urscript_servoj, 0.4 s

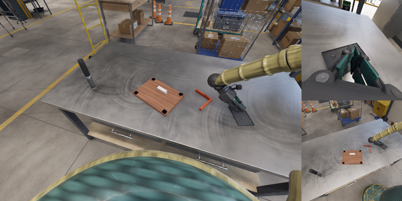R joints 115 29 26 98 99 98 -12, 663 -438 56, -40 -76 -51, -89 46 0, 6. Torso joints 579. Camera 126 13 663, 63 12 -77, 19 -98 0
servoj([2.0079, 0.5068, 0.4569, 1.7082, 1.7219, 1.7139, -0.2073])
rq_move(242)
set_torso([0.579])

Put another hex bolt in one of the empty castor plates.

servoj([2.0694, 0.5125, 0.5058, 1.7733, 1.8194, 1.6715, -0.1447])
rq_move(255)
set_torso([0.581])
